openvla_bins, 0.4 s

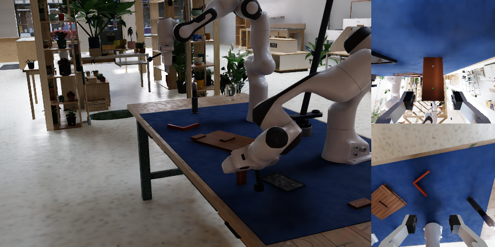R -106 -302 2207, 4 97 26, -15 -25 96, 50. L 214 165 1426, -22 44 87, -95 12 -30, 56. Camera 610, -3 -96 -26

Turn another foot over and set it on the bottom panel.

128 128 128 128 128 128 160 127 129 133 128 126 128 179
